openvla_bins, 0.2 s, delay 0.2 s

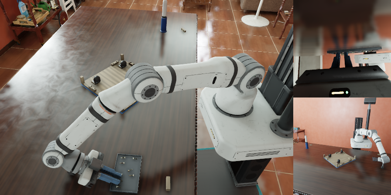R -105 284 807, 86 45 26, 13 -67 73, 13. Base. Camera 776, 0 -73 -68

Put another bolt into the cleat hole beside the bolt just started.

128 128 128 128 128 128 18 128 128 128
